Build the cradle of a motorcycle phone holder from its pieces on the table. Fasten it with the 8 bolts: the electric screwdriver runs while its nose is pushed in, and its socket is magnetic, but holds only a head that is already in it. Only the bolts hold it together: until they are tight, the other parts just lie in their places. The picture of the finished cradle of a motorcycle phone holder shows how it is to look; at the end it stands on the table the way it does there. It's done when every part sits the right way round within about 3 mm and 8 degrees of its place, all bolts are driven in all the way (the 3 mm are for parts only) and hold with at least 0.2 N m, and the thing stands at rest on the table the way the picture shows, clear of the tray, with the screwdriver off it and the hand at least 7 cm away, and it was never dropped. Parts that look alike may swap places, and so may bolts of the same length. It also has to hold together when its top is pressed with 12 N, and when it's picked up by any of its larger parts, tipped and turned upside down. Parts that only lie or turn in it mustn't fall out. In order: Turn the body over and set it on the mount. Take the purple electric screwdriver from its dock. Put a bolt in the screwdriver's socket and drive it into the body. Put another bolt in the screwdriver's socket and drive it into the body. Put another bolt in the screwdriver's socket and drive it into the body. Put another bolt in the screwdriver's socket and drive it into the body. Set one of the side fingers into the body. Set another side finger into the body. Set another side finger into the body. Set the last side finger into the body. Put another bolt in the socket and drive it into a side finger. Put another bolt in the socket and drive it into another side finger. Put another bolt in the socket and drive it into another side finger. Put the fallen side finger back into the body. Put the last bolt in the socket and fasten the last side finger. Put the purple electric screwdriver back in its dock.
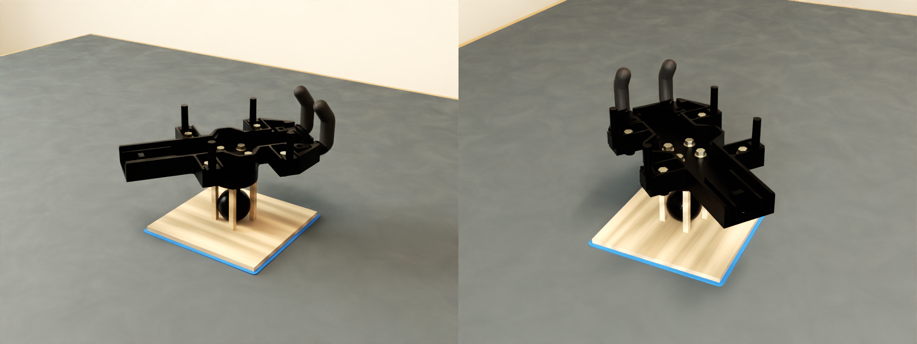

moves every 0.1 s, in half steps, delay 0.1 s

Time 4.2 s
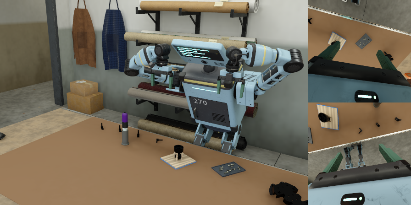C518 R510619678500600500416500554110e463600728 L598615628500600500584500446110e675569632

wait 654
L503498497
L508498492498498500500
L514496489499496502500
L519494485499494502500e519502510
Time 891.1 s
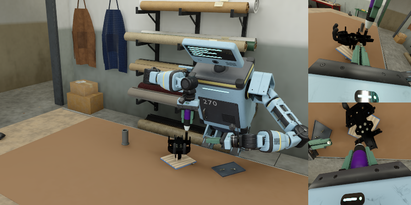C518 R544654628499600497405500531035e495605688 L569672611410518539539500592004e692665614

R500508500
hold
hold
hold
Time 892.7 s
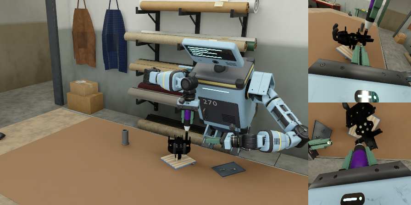C518 R544654628499600497405500531035e495605688 L569672611410518539539500592004e692665614

hold
hold
hold
R498510500
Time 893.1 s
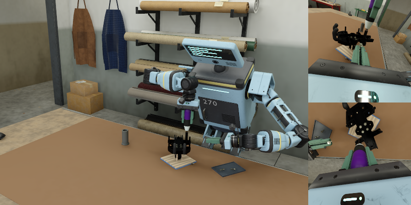C518 R544654628499600497405500531035e495605688 L569672611410518539539500592004e692665614

hold
R500510502
R500510502
hold
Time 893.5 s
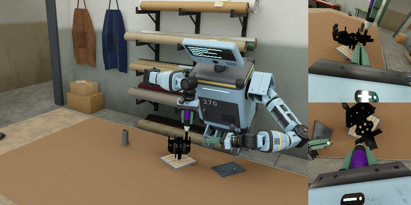C518 R544654628499600497405500531035e495605688 L569672611410518539539500592004e692665614

hold
hold
R500512500
hold
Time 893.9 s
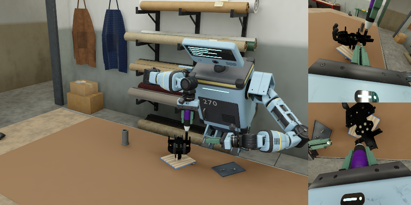C518 R544654628499600497405500531035e494606688 L569672611410518539539500592004e692665614

R500510500
hold
hold
hold
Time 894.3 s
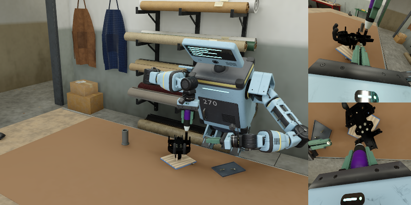C518 R544654628499600497405500531035e495605688 L569672611410518539539500592004e692665614

hold
hold
hold
hold
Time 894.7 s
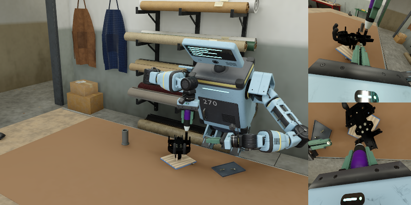C518 R544654628499600497405500531035e495605688 L569672611410518539539500592004e692665614

hold
hold
hold
hold
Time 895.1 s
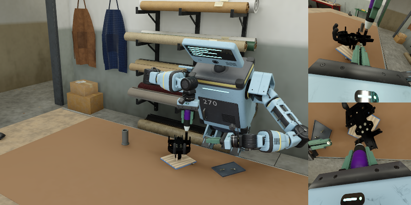C518 R544654628499600497405500531035e495606688 L569672611410518539539500592004e692665614

hold
hold
hold
hold
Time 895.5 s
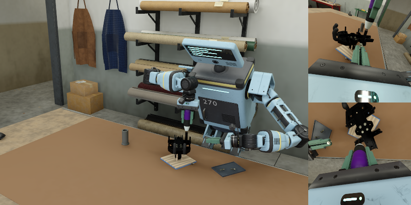C518 R544654628499600497405500531035e495605688 L569672611410518539539500592004e692665614

hold
hold
hold
hold
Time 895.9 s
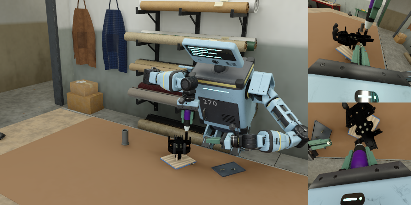C518 R544654628499600498405500530035e495605688 L569672611410518539539500592004e692665614

hold
hold
hold
hold
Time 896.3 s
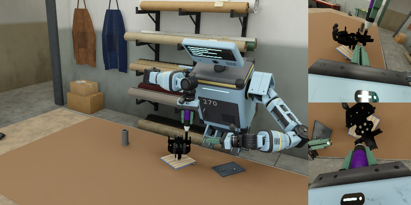C518 R544654628499600497405500531035e495605688 L569672611410518539539500592004e692665614

hold
hold
hold
hold
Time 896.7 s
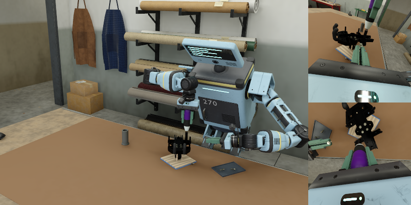C518 R544654628499600497405500531035e495605688 L569672611410518539539500592004e692665614

hold
hold
hold
hold
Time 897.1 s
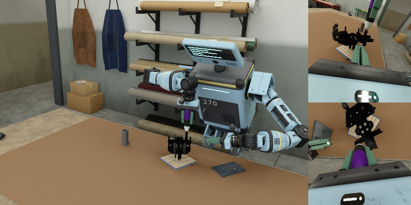C518 R544654628499600497405500531035e495606688 L569672611410518539539500592004e692665614

hold
hold
hold
hold
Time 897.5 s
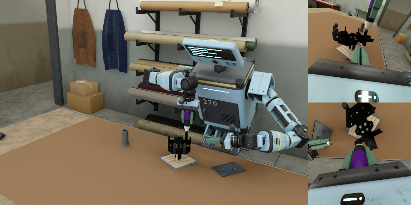C518 R544654628499600497405500531035e495606688 L569672611410518539539500592004e692665614

hold
hold
hold
hold
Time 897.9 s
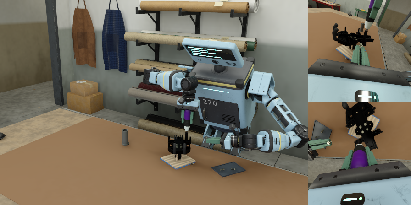C518 R544654628499600497405500531035e495606688 L569672611410518539539500592004e692665614

hold
hold
hold
hold
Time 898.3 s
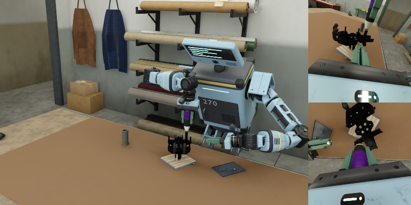C518 R544654628499600497405500531035e495606688 L569672611410518539539500592004e692665614

hold
R500512500
R500510502
hold
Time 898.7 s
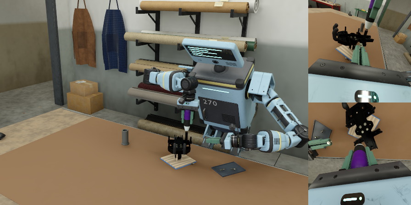C518 R544654628499600497405500531034e495605688 L569672611410518539539500592004e692665614

hold
hold
R500510500
hold
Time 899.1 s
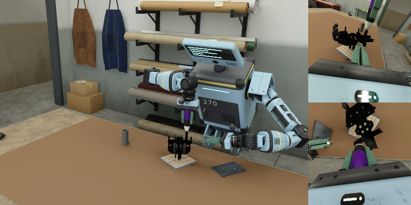C518 R544654628500600497405501531034e494606688 L569672611410518539539500592004e692665614

hold
hold
hold
hold
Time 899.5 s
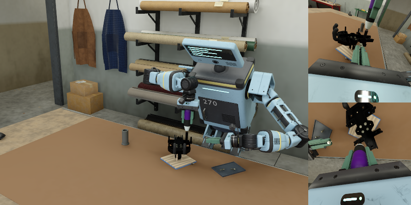C518 R544654628500600497405501531034e494606688 L569672611410518539539500592004e692665614

hold
hold
hold
hold
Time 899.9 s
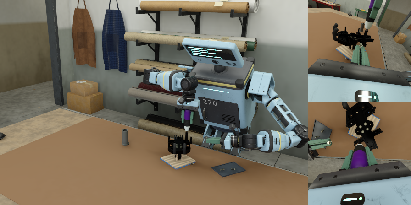C518 R544654628500600497405501531034e494606688 L569672611410518539539500592004e692665614

hold
hold
hold
hold
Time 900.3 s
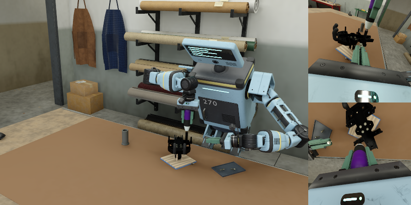C518 R544654628500600497405501531034e494606688 L569672611410518539539500592004e692665614

hold
hold
hold
hold
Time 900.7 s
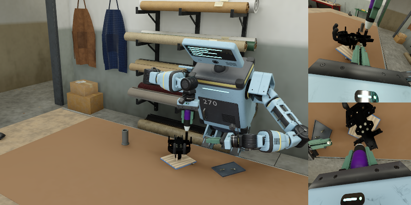C518 R544654628500600497405501531034e494606688 L569672611410518539539500592004e692665614

hold
hold
hold
hold
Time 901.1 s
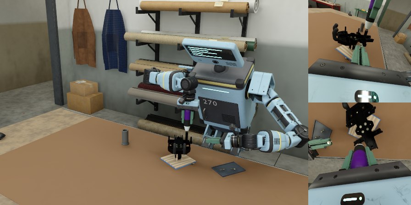C518 R544654628500600497405501531034e494606688 L569672611410518539539500592004e692665614

hold
hold
hold
hold
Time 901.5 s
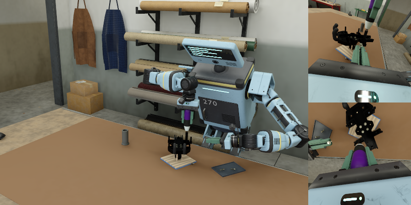C518 R544654628499600497405500531034e494606688 L569672611410518539539500592004e692665614

hold
hold
hold
hold
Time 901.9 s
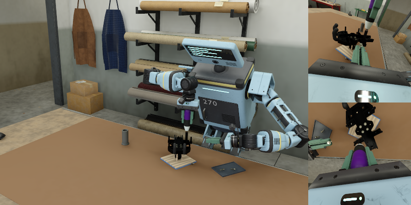C518 R544654628500600497405501531034e494606688 L569672611410518539539500592004e692665614

hold
hold
hold
hold
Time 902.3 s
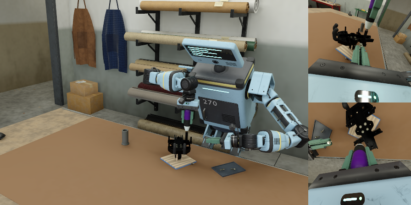C518 R544654628500600497405501531034e494606688 L569672611410518539539500592004e692665614

hold
hold
hold
hold
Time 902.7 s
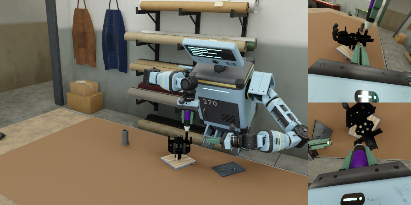C518 R544654628500600497405501531034e494606688 L569672611410518539539500592004e692665614

hold
hold
hold
hold
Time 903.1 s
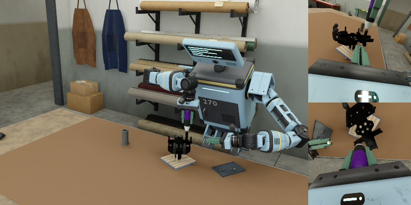C518 R544654628500600497405501531034e494606688 L569672611410518539539500592004e692665614

R498512500
hold
hold
hold
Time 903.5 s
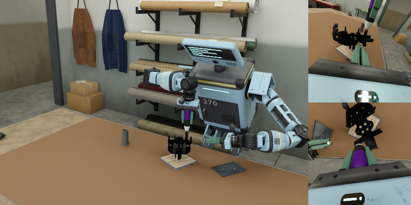C518 R544654628500600497405501531034e494606688 L569672611410518539539500592004e692665614

hold
hold
hold
hold
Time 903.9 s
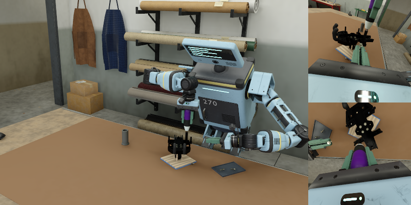C518 R544654628499600497405500531034e495606688 L569672611410518539539500592004e692665614

R500510500
hold
R498506500
R499498502
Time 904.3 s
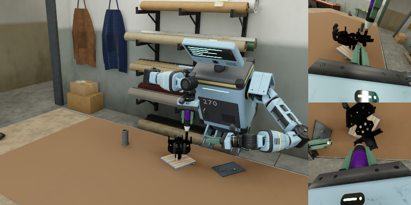C518 R544654628500600497405500531034e495606688 L569672611410518539539500592004e692665614

R499492502
R500490502
R500482500
R500474500
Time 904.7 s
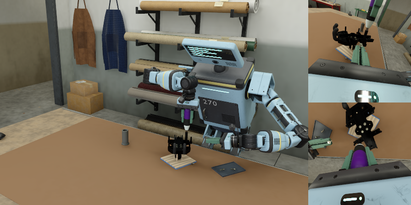C518 R544653628500600497405500531034e495605688 L569672611410518539539500592004e692665614

R500472500
R500470500
R500468500
R500470500
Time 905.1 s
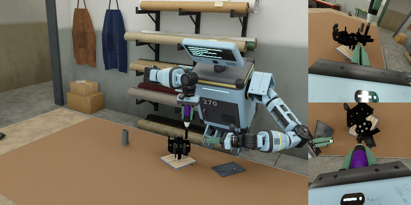C518 R544648628500600498405500531034e495602688 L569672611410518539539500592004e692665614

R500478500
R502488500
hold
R500498500
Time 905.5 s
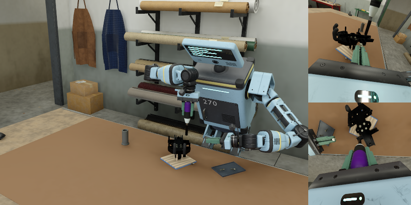C518 R544643628500600498405500531034e496600688 L569672611410518539539500592004e692665614

hold
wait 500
R505488497
R512470489
R533464474
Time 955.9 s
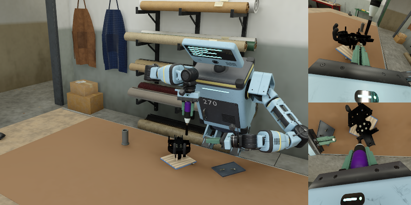C518 R544642628500600498405500531034e496600688 L569672611410518539539500592004e692665614

R561474455e562478457
R579486443
R580488436
R569488443
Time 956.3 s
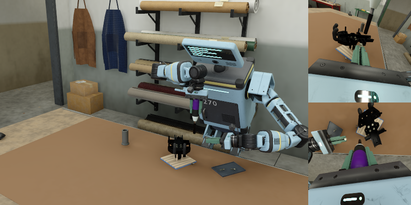C518 R556637619499600498405500531034e509596680 L569672611410518539539500592004e692665614

R552490457
R531492474
hold
R501498498
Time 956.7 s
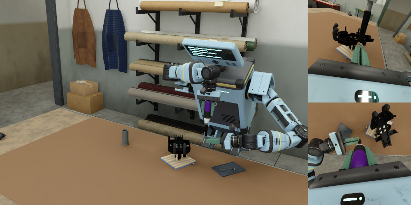C518 R568635610499600498405500530034e524596672 L569672611410518539539500592004e692665614

hold
hold
hold
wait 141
R501500504
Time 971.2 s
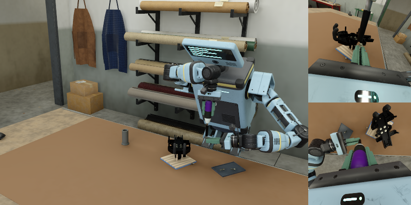C518 R568635609499600498405500531034e524596672 L569672611410518539539500592004e692665614

R504504507
R504506507
R503504505
R502504501
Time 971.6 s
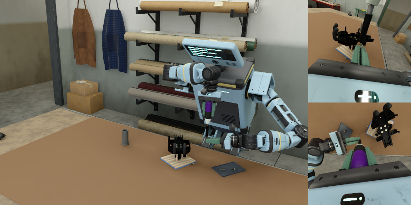C518 R568636610499600498405500531034e523596672 L569672611410518539539500592004e692665614

R502504500
R500504500
R500504502
R500506502
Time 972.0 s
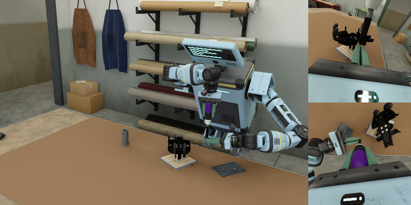C518 R569638611499600498405500531034e523597672 L569672611410518539539500592004e692665614

R500508500
R500510500
R500512500
hold
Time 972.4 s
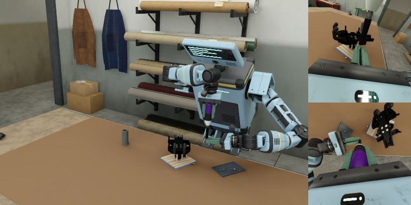C518 R569639611499600498405500531034e522597672 L569673611410519539539499592004e692665614

hold
hold
hold
hold
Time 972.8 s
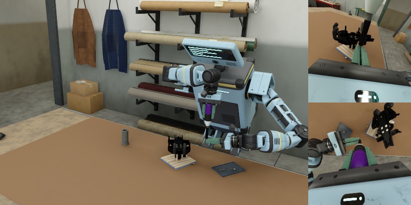C518 R569640611499600498405500531034e522598672 L569672611410519539539500592003e692665614

hold
hold
hold
hold
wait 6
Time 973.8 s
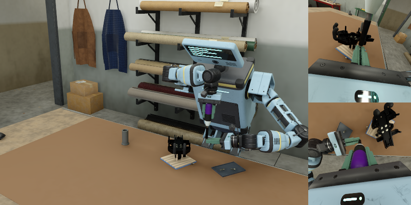C518 R568640611499600498405500531034e522598672 L569672611410519539539500592003e692665614

hold
hold
hold
hold
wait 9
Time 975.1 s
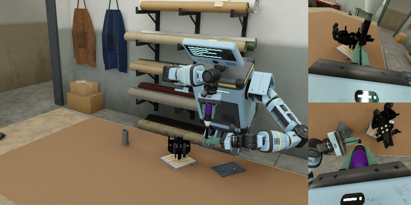C518 R568640611499600498405500531034e522598672 L569672611410519539539500592004e692665614

hold
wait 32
R502498500
R502490500
R502488500
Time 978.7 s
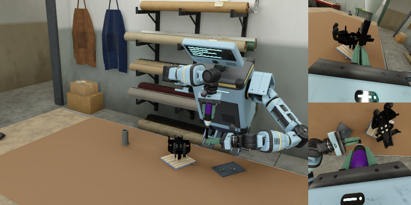C518 R568639611499600498405500531034e522597672 L569672611410518539539500592004e692665614

R501486498
R499482494
R499484494
R499490496
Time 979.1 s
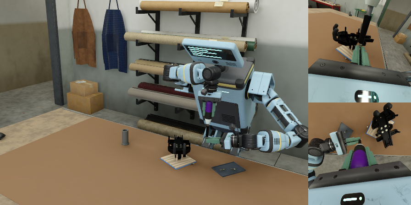C518 R568636610500600498405500531034e523596672 L569672611410518539539500592004e692665614

hold
hold
hold
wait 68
L498498500502500508500
